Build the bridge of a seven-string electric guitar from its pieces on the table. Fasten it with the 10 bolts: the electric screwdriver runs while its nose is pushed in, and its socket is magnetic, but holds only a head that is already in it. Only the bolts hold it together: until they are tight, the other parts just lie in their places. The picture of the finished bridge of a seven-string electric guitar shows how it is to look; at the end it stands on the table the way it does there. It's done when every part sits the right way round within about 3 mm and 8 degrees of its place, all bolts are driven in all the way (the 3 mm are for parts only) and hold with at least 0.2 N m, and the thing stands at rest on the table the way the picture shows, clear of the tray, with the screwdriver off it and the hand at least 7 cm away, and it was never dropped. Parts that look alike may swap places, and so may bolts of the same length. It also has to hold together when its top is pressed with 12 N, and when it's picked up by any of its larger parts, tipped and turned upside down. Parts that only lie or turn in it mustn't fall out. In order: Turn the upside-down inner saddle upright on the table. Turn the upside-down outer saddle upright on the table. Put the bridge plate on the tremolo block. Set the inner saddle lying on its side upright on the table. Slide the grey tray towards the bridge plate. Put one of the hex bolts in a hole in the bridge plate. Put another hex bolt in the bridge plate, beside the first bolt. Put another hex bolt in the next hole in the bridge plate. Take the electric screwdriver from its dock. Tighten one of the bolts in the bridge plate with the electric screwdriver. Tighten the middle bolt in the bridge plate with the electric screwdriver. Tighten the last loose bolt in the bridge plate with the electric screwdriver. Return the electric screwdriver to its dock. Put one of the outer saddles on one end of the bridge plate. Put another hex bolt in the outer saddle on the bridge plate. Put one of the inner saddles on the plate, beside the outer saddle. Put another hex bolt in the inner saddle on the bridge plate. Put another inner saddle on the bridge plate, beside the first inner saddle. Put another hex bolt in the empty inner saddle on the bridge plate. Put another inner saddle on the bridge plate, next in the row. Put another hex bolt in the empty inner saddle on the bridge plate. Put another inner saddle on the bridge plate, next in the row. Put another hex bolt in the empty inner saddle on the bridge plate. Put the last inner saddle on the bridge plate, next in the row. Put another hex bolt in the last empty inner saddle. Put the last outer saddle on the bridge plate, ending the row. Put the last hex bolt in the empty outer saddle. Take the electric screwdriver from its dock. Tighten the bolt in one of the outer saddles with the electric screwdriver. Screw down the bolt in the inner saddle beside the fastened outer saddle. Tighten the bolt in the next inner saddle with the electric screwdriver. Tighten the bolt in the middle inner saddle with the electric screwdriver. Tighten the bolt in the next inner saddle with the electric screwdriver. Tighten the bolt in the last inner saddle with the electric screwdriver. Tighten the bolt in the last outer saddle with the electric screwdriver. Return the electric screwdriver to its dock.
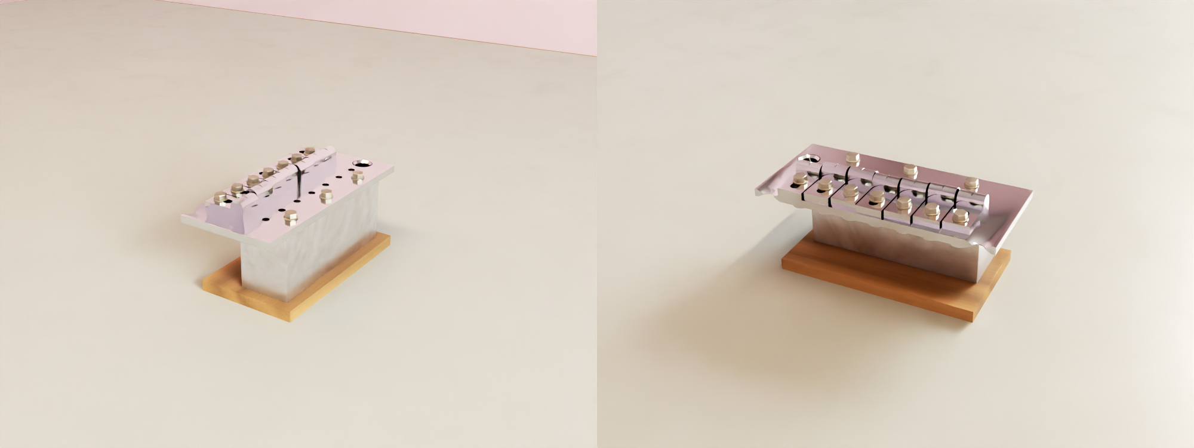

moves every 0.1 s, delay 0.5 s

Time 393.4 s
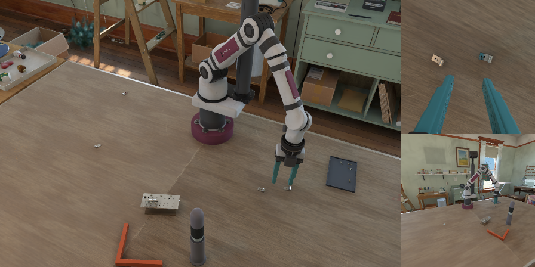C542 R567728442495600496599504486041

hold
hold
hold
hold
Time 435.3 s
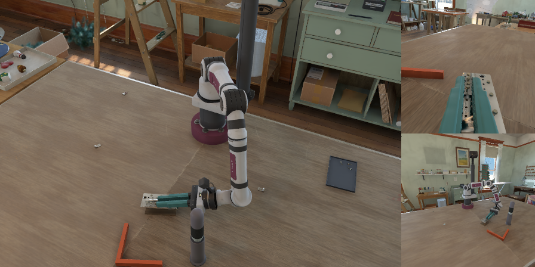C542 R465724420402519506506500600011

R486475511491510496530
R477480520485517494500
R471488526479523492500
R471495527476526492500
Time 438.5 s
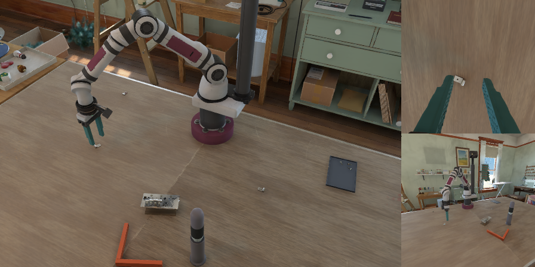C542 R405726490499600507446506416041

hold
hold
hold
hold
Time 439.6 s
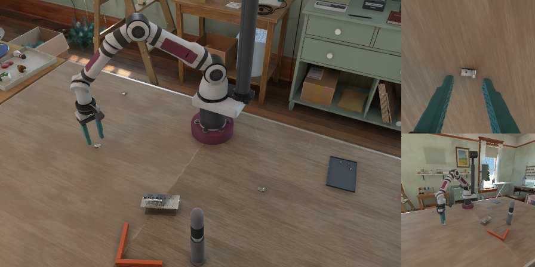C542 R400734497501600501425502434041

R500505499
R500509499500499500500
R500512500
R500512500
R500511500
R500508500
R500505500
R500502500
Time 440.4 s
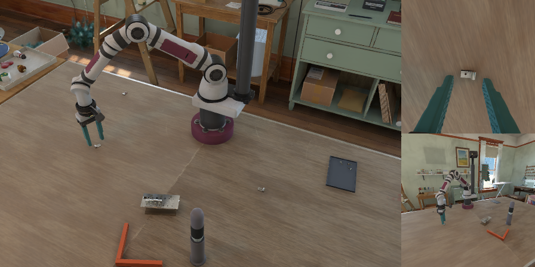C542 R400736497501600501425502434041

R500502500500499500475
hold
hold
hold
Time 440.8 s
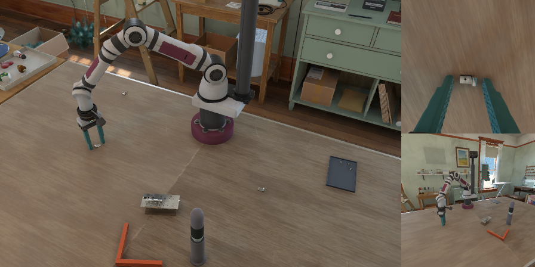C542 R400741497501600501426502433041

hold
hold
R500502500500500500492
hold
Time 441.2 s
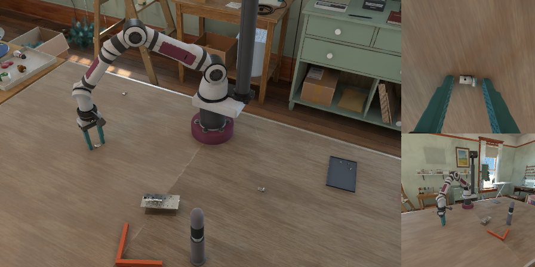C542 R400741497501600502426502433036

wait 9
R500498500
R500491499
R503480495500496501500
R508471487500489502500
R513470479500480503500
R517477472500471502500
R518484469500465500500
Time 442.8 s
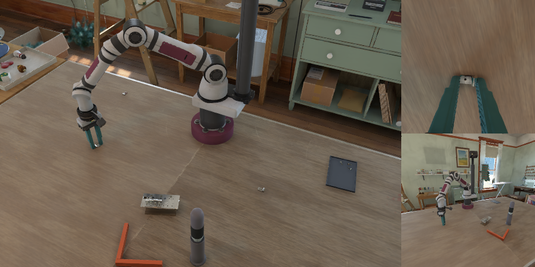C542 R400741497501600502426502433023

R519487469500463499500
R519489470501463500500
R520491471501463500500
R521493471500463499500
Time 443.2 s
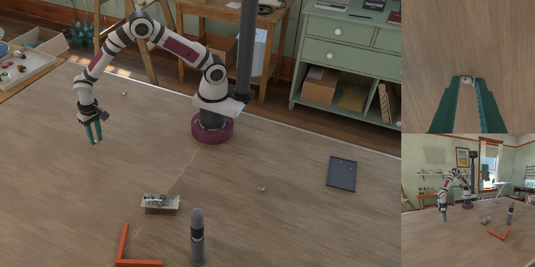C542 R402732493498600502434500425023

R520493471500463499500
R520493471501463500500
R521495473501463500500
R522497474500463500500
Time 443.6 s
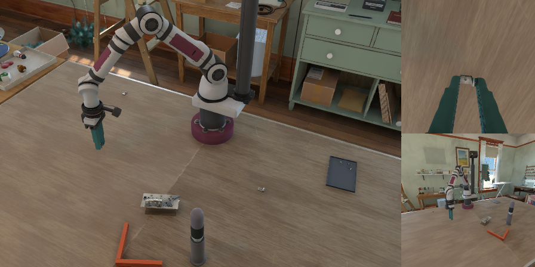C542 R411725481496600501480500402023

R522498475500463500500
R522498475500463500500
R523498474501463500500
R524499475501463500500
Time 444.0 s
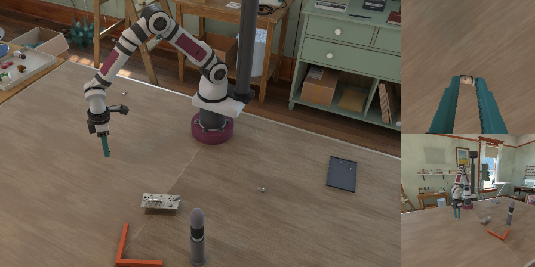C542 R420721469495600500540503409023

R523499476500463500500
R523498478500464499500
R525498479500464500500
R526498479500464500500
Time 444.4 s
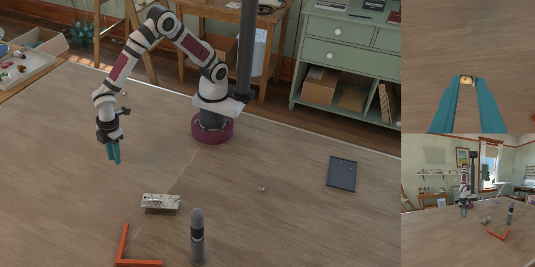C542 R429720459494600499583504444023

R526498478500464500500
R526499478500463500500
R526501479500463500500
R526504479500464500500
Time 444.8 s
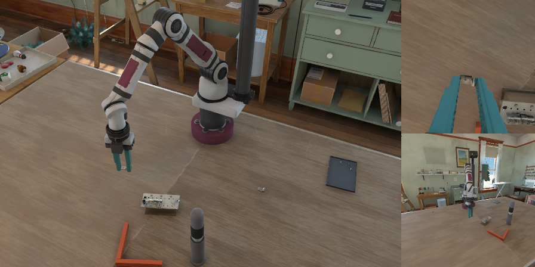C542 R438720449495600497600505496023

R526505479500464500500
R527506479500464500500
R527507480500465500500
R525508482501469500500
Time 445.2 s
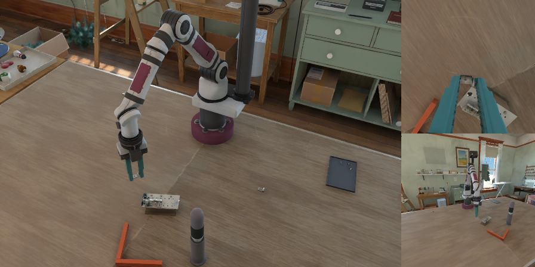C542 R448719439496600496587506549023

R523509483501474499500
R518511487501481499500
R511511493501490499500
R505509497
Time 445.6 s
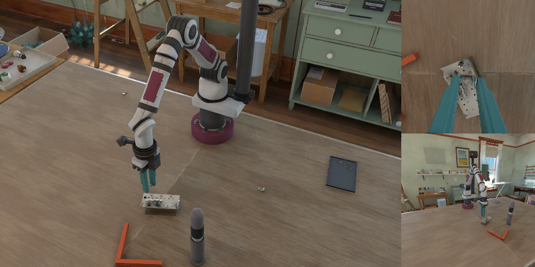C542 R458721429497600495548505587023

hold
R500501500500500500500
hold
hold
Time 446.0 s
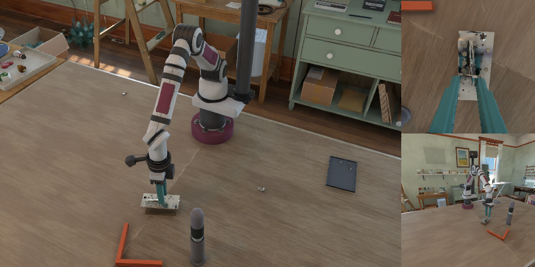C542 R467725421499600497511503599023

hold
hold
hold
hold
hold
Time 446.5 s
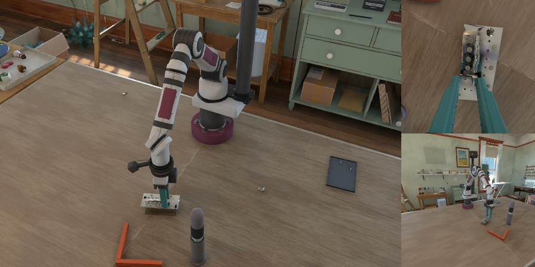C542 R469727420500600498508502600023

hold
hold
R501502500
R501505501
R500506501
R500505500
R500503500
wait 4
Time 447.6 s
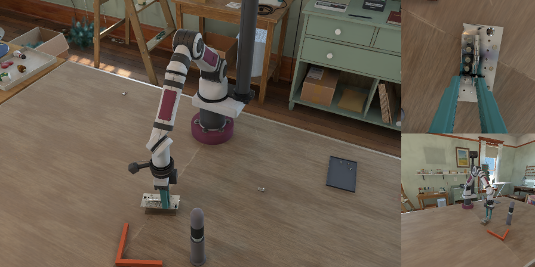C542 R469729420500600498508502600023

hold
R499500500
R499501500
R500504500
R500504499
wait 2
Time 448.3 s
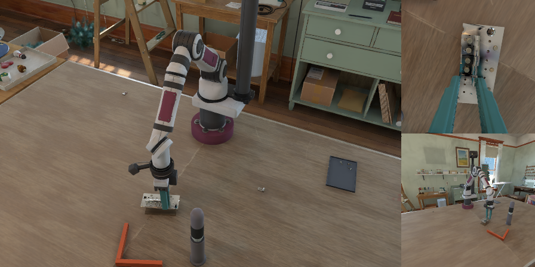C542 R469730420500600498508502600023

R501502500
hold
hold
hold
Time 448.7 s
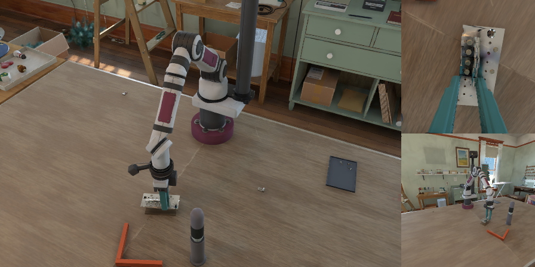C542 R468730420500600498508502600023

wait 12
R501502500500500499514
R501502500500500499507
hold
hold
hold
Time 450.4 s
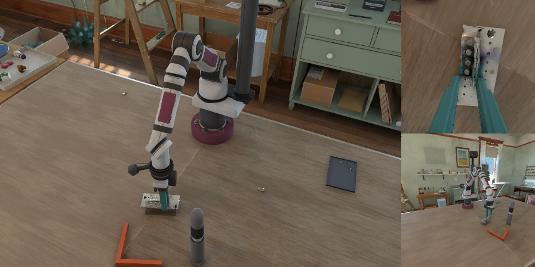C542 R468730420500600498508502600023

hold
R501502500500500500500
hold
hold
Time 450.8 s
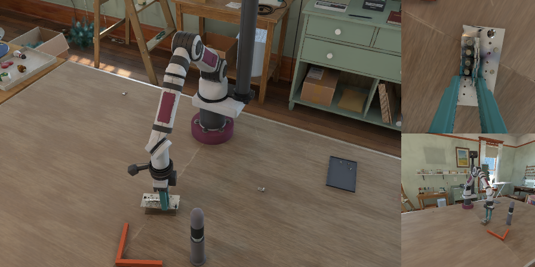C542 R468730420500600498508502600023

R500496500
R501488500
R508479497499499500500
R518473494498497501493
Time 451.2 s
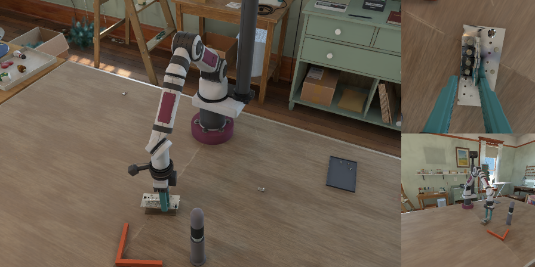C542 R469730420500600498508502600030

R532477493498495500500
R544484492499494500500
R551490493501493500500
R554495495501493499500
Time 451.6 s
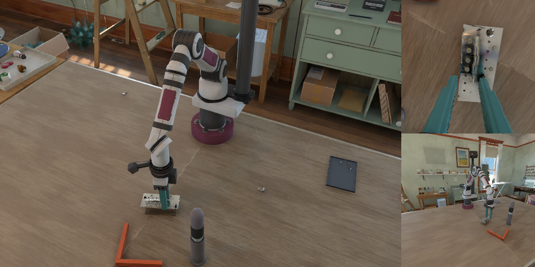C542 R469727420500600498508502600030

R554497496501493498500
R553498497501494498500
R555499500501494499500
R556501502501493499500
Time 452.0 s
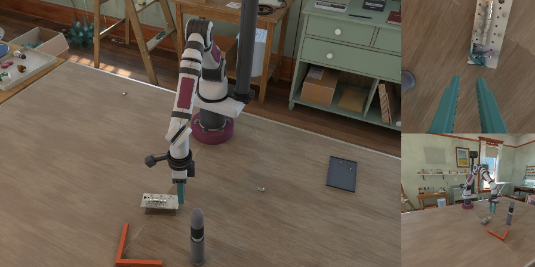C542 R484718417499600495500505600023

R556501504501493499500
R555500506501493499500
R554500507501494499500
R554501508501494499500
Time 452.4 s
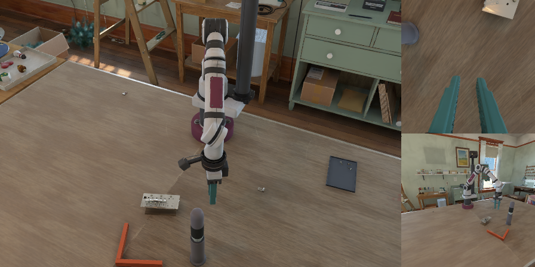C542 R507717415500600497490503599023

R554503511501493499500
R552504513500493498500
R551504515500494498500
R550505517501494499500
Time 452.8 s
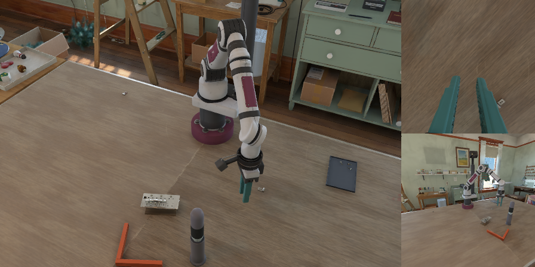C542 R528717416499600498481502598023

R551505519500494499500
R553505522500494499500
R552506524500495499500
R549507525500495498500
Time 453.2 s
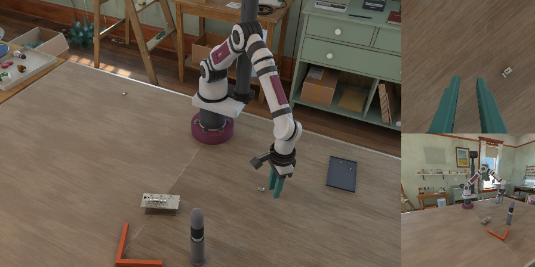C542 R554718421500600499471501596023

R548507526500495498500
R548507526500495499500
R547508527500495498500
R546509528500495498500
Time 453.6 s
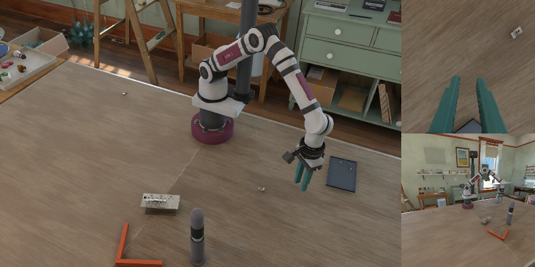C542 R577719429499600499463501593023

R544510529500495498500
R542512530500495498500
R539514532500496498500
R536516533500496498500
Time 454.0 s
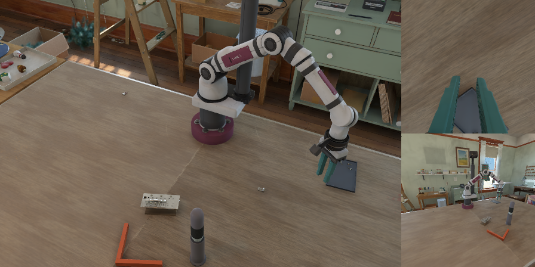C542 R597722440500600498456502590023

R530519528500496499500
R521520520500497499500
R512517512501498499500
R507513506
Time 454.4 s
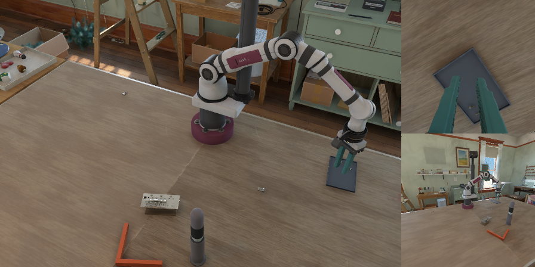C542 R616727452501600498450502586023

R503508502
hold
R500500500500500500500
hold
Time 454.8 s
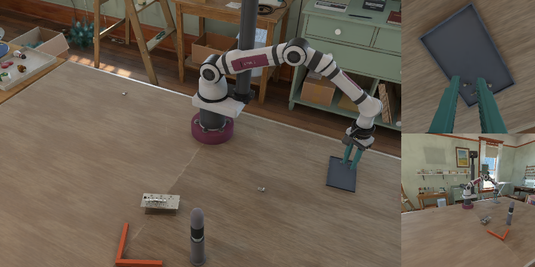C542 R626733462501600497446503584023

hold
hold
hold
hold
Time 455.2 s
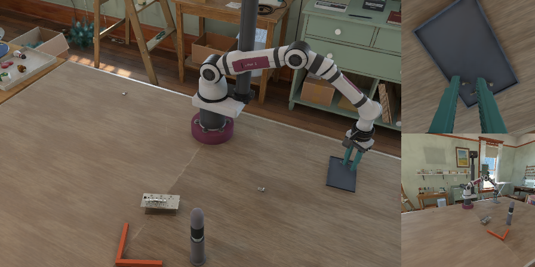C542 R628737463502600498445503584023

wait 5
R500500500500500500496
R500502500
R501504500
R501506499
R501508500500499500500
R501508500
R501506500500500500500
hold
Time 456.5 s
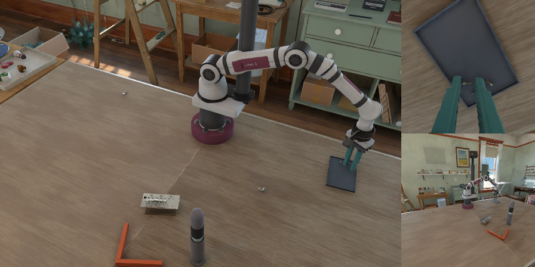C542 R628737463502600498445503584019

R500502500500500500493
hold
hold
hold
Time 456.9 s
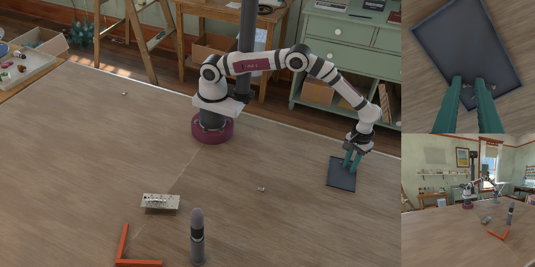C542 R628740463502600498444502583019

hold
hold
hold
hold
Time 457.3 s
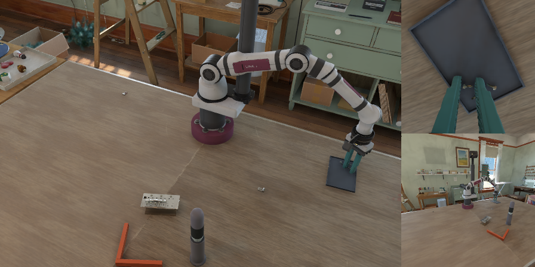C542 R629741463501600498445502583019

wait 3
R500497500
R500492500
R498488499500506500500
R495488499500515500500
R492493498500523500500
R491500497500527500500
R492505497500525500500
R493507497500521500500
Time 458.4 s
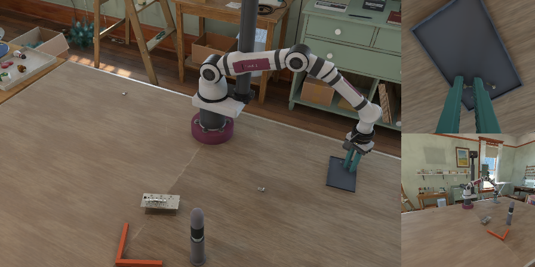C542 R628739463502600498444502583014

R495508498500514501500
R498507500
R500505500
R499504500
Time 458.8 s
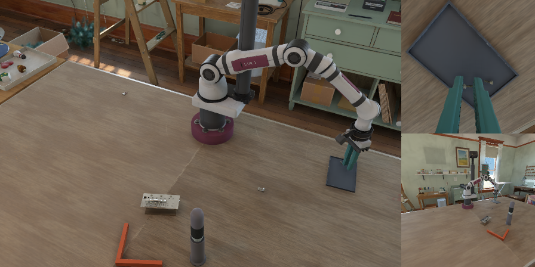C542 R625736463501600498472502596014

R499503500
R500501500
hold
hold
